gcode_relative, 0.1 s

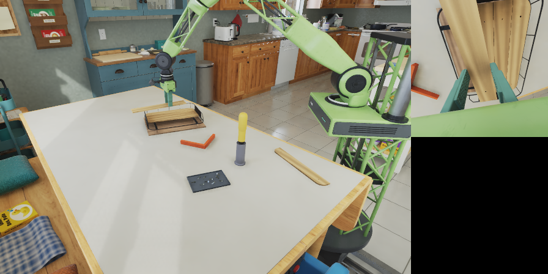R 928 -72 127, 2 -4 -100, 54 -84 5, 44. Base. Camera 574 1183 600, 11 -88 -47, -99 -12 -1

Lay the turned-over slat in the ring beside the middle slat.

G91 G1 X-18.5 Y-4.0 Z-3.9 A-0.1 B-0.3 C-1.9 S33.8
